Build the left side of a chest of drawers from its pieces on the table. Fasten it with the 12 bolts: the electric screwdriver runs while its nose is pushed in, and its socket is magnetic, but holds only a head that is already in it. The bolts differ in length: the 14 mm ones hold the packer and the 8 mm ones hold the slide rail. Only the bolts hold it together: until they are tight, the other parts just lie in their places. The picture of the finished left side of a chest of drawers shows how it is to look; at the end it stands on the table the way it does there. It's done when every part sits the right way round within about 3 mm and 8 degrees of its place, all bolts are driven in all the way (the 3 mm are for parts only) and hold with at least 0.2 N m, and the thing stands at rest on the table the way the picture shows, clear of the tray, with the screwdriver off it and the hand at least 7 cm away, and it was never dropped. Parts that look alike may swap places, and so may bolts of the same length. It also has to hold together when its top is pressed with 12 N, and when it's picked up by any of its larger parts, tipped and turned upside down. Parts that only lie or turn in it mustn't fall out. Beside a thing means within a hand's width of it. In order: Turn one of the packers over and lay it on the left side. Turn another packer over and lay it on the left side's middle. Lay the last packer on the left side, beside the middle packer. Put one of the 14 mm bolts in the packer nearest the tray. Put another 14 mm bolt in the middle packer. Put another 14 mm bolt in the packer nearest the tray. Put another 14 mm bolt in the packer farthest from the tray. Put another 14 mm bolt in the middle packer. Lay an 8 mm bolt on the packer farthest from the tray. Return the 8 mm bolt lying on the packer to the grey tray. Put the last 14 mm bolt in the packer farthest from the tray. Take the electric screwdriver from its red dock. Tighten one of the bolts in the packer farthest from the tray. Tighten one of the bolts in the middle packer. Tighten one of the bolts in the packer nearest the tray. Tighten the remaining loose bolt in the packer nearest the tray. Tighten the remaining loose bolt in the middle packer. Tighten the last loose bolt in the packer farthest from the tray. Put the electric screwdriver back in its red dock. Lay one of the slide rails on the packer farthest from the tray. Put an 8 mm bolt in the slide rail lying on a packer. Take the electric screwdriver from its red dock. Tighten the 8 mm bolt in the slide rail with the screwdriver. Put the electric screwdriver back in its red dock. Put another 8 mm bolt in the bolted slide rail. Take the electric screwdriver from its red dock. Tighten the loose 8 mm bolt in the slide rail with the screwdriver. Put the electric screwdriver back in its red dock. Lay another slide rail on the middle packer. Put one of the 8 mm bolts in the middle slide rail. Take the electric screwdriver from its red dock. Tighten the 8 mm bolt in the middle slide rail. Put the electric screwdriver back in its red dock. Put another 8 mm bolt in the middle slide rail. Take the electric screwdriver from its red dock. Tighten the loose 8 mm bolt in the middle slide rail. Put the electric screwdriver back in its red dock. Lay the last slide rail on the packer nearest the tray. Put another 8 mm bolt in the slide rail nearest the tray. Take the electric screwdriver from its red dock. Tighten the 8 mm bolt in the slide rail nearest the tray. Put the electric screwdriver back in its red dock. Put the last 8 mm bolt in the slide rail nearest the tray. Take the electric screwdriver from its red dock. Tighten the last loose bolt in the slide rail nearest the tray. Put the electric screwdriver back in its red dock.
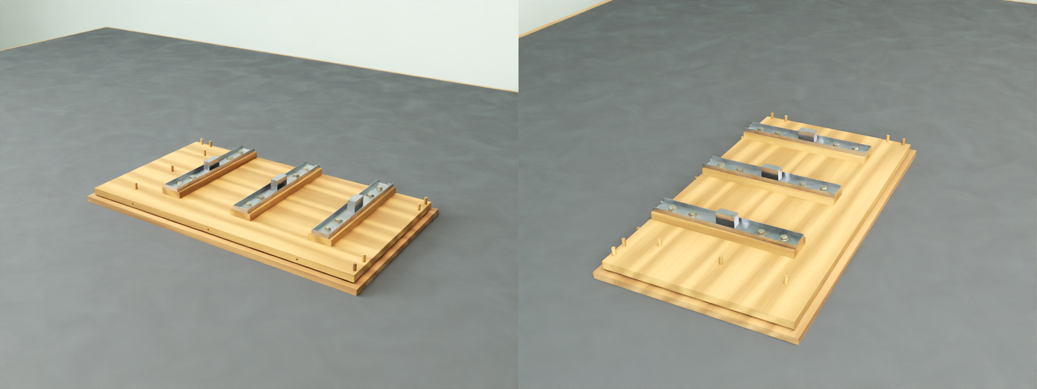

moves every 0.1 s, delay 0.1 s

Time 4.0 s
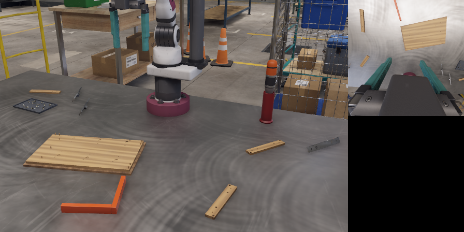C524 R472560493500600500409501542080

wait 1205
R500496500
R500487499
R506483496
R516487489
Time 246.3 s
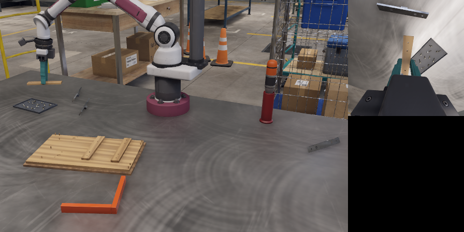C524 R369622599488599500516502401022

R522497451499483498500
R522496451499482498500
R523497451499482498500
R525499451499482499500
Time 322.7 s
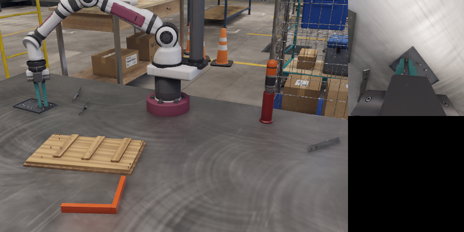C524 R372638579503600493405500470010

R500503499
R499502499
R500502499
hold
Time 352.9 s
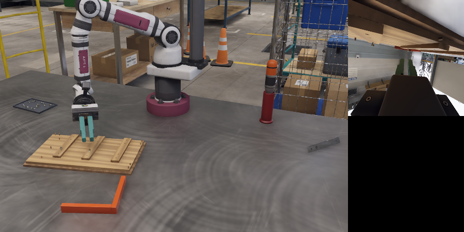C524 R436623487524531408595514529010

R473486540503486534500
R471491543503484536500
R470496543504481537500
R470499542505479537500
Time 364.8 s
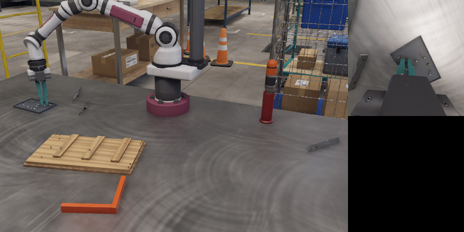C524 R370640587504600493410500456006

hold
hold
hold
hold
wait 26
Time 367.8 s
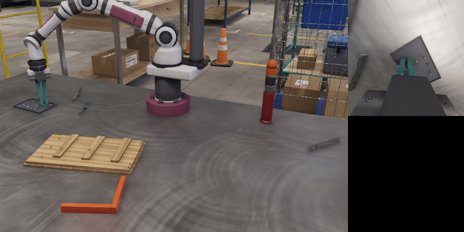C524 R370640587504600493410500456006

hold
hold
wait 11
R500496500
R500487500
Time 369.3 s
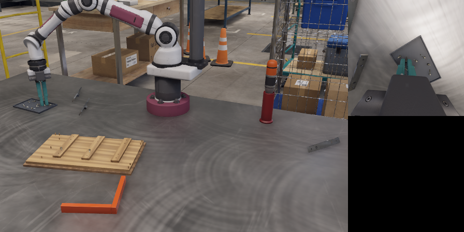C524 R370639587504600493410500456006

R503476495498507500500
R506468487495518499500
R511470477491528496500
R518477469488536494500
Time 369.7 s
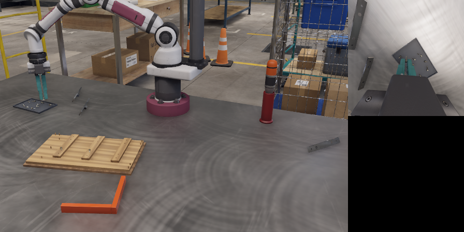C524 R372628581503599485402499479006

R521485465487539492500
R521489464486539490500
R521492464486539488500
R521493466486538487500
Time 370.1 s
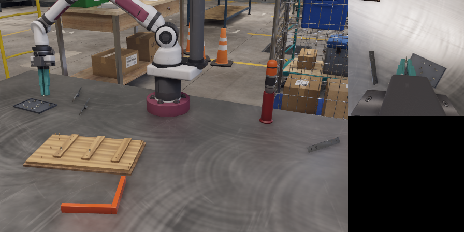C524 R381622566501594466407513535006

R519493468486537485500
R518494469485537482500
R517495469485536481500
R516494471485535480500
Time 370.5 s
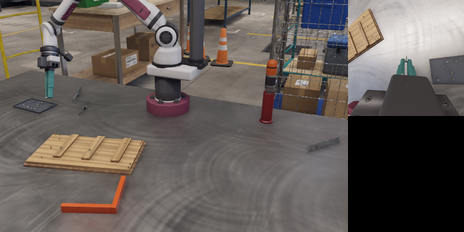C524 R389620553498585448445543571006

R517494471484533478500
R518495470484532476500
R518495469484531474500
R519495469484530473500
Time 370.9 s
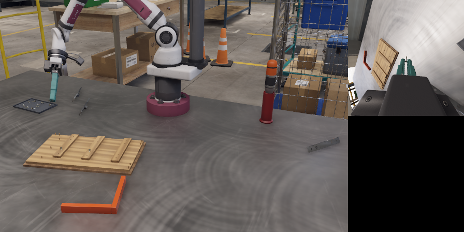C524 R396618540496572431501569572006

R518495470484528471500
R518495470484526470500
R518497470484524469500
R519499469483523468500
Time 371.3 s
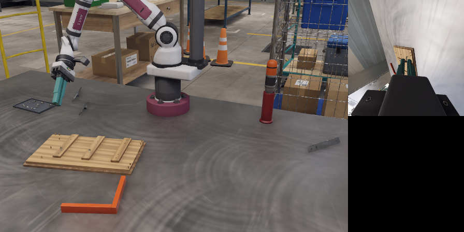C524 R404616527494557418556569545006

R519500468483522467500
R520502468483520466500
R521505467483518465500
R522510466483516464500
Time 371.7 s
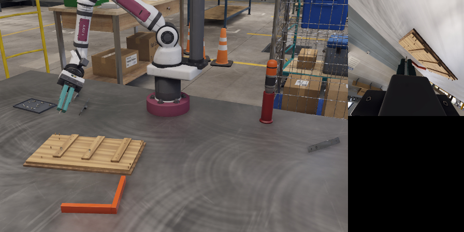C524 R413617513492539408592537508006

R519518471485513469500
R513526479489509476500
R507526488493505485500
R504520496
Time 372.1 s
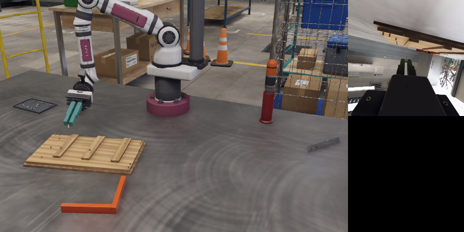C524 R419627504491526404600502491006

R502513500
R500508500
hold
hold
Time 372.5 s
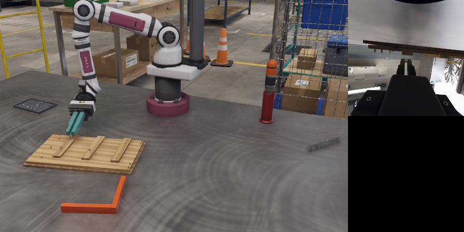C524 R419630503491526404600501491006

R500500500
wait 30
R500501500
R499502500
hold
R499500500
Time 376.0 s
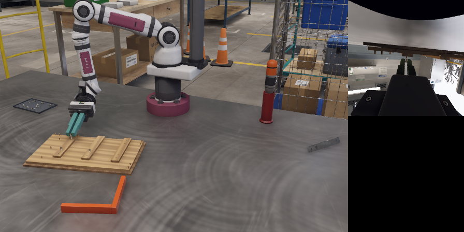C524 R419631503491526404600501491006

R499500500
R499501499
hold
R500501500
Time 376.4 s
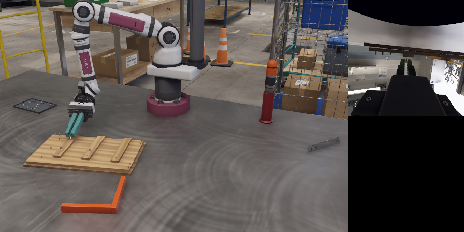C524 R418631503491526404600501491006

R500502500
R500502500
R500502500
R500503500
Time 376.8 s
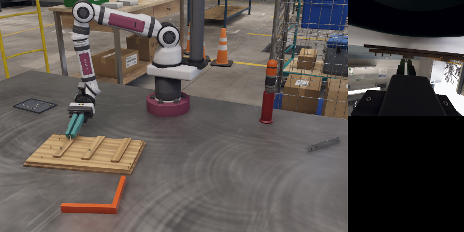C524 R418632503491526404600501491006

R500503500
hold
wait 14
R500500500500500500514
R500500500500500500504
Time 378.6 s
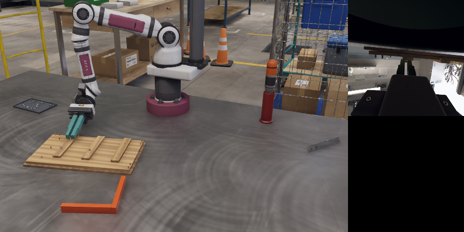C524 R418633503491526404600501491006

hold
hold
hold
hold
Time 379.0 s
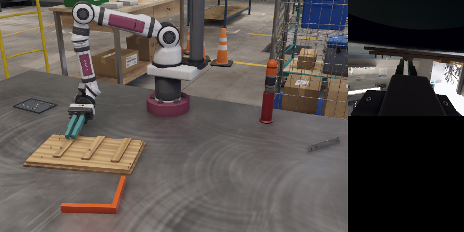C524 R418633503491526404600501491010

hold
hold
hold
hold
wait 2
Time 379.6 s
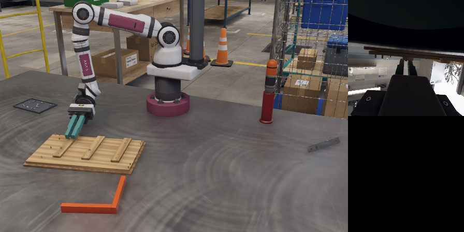C524 R418633503491526404600501491010

hold
hold
hold
hold
hold
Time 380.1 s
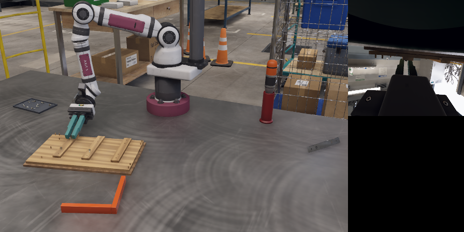C524 R418633503491526404600501491010

hold
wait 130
R500499500
R501492500
R500482501500500501500
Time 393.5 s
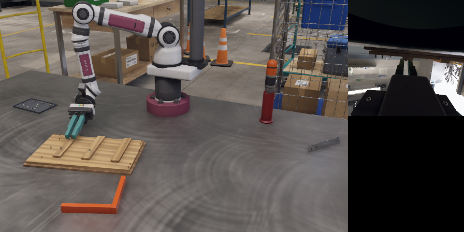C524 R419631503491526404600501491010

R494474507504497509500
R488470514508494519500
R480475522511491528500
R473484529514488533500
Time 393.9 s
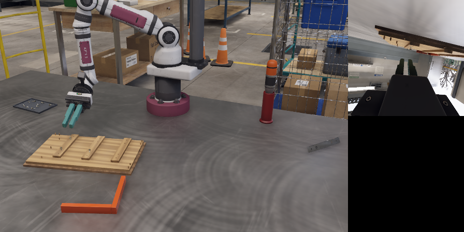C524 R415621508490532406598521497010

R471490531516485535500
R472494531517483535500
R472498530517481535500
R472501529517480534500
